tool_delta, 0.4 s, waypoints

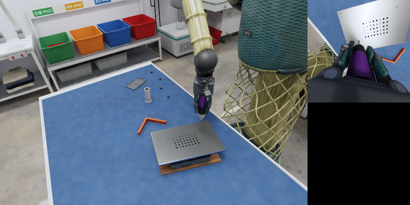R 166 589 694, 0 100 0, -95 0 30, 34. Base. Camera 831, -6 61 79, 100 9 0

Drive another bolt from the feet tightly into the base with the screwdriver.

R501496500500500500490 B500500500
